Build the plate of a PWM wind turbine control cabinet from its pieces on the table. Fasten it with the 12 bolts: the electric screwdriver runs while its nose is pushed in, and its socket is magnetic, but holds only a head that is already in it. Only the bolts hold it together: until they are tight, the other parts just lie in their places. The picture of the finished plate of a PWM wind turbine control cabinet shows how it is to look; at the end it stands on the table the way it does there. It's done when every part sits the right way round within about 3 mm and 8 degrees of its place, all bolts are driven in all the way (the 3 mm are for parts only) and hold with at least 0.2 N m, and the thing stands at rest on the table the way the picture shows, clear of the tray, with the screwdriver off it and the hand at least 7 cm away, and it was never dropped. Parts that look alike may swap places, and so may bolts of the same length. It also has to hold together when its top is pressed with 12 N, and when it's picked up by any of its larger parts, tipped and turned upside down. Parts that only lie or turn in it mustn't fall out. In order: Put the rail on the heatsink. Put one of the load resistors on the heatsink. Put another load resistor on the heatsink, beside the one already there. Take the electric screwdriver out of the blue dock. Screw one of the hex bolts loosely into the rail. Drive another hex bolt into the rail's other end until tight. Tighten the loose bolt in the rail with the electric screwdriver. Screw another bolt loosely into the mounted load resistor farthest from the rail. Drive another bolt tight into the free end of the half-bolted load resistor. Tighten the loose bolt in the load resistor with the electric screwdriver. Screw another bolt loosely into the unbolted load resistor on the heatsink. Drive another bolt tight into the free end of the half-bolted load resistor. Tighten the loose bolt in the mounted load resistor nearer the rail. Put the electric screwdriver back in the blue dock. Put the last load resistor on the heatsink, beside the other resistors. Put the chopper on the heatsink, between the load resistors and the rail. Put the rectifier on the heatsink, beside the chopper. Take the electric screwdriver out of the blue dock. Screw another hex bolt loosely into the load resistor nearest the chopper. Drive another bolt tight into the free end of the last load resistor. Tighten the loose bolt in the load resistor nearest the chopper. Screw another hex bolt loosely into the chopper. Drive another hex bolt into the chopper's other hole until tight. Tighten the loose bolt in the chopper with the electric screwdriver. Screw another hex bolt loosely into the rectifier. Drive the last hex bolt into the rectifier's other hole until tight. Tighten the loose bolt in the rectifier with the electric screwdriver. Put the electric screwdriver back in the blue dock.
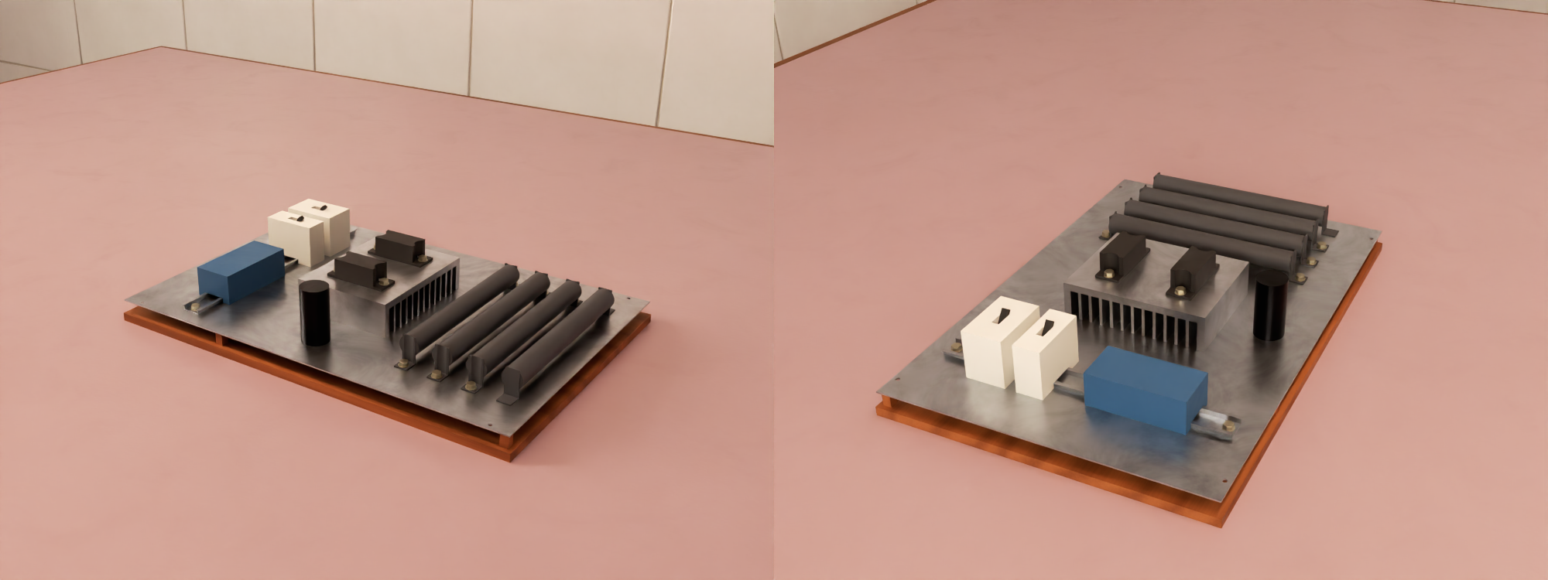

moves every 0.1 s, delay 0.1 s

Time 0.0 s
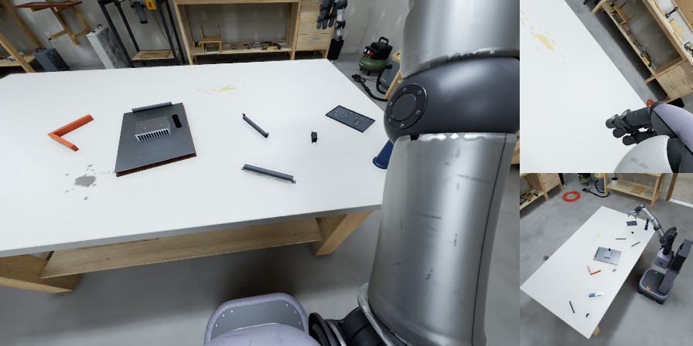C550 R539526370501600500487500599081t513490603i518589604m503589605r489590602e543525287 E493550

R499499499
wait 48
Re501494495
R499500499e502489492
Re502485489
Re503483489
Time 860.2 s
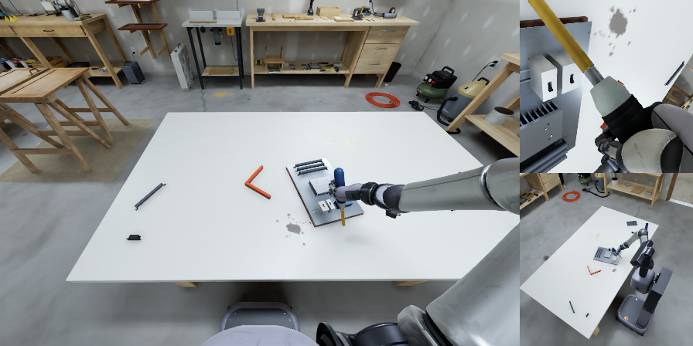C550 R570630343506547588408537487000t514556598i518561605m504532602r490543600e586535271 E500550

B497531501
B498525500
Rt502514491r500499500 B499519500
B499513500
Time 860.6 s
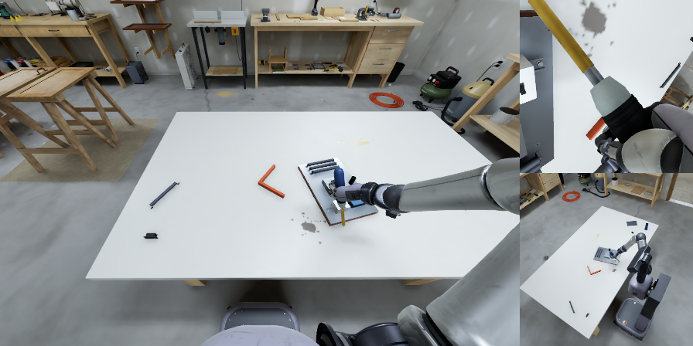C550 R570630343506547588408537487000t514555598i518561605m504532602r490543599e585535271 E500550

B499507500
Rt501513492r500501500
hold
hold
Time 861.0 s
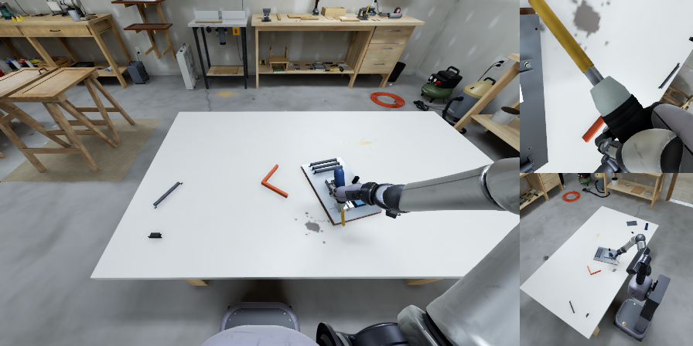C550 R570630343506547588408537487000t514555598i518561605m504532602r490543600e583535271 E500550

Rr500499500
Ri500493499
Rt502514491
hold
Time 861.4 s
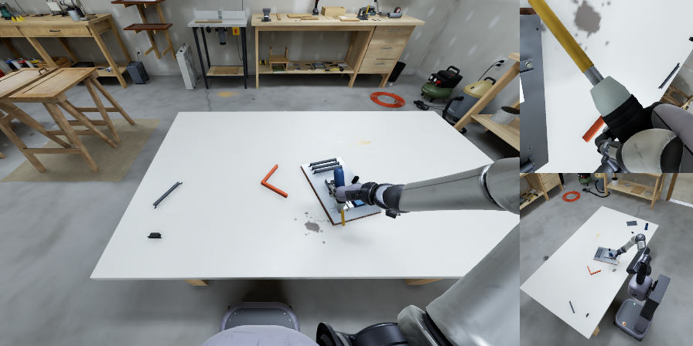C550 R570630343506547588408537487000t514556598i518561605m504532602r490543600e583535271 E500550

hold
Rt501513492
Rr500501500
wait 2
Rt501514491r500498499
hold
Rr500499500
R499498498
R498497494t501513492
R496494486501500501500
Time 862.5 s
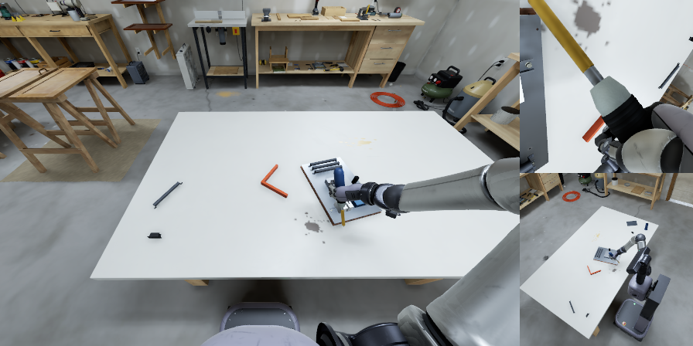C550 R570630342506547588408537487000t514556598i518561605m504532602r490543600e583535271 E500550

R493489480
R489482478502500502500t501514491
R486478486503500502500
R485477505504501503500
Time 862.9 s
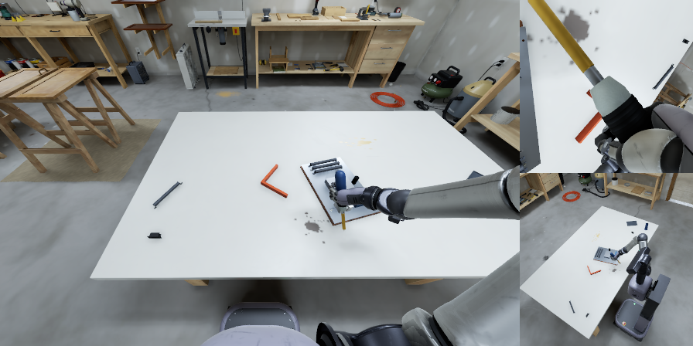C550 R568627337506546589408536487000t514555598i518561605m504532602r490543600e584532267 E500550

R486480527504501503500t501513492
R490485546504500503500
R493489558504500503500e492514529
R495492561504500503500t501514491
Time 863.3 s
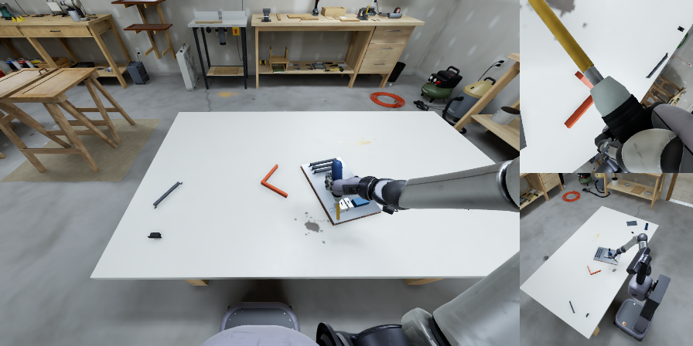C550 R565621346505542591406534490000t514555598i518561605m504532602r490543600e582531267 E500550

R496493558503501503500
R497494548503501502500
R497495536502500502500t501513492
R497496522502500501500
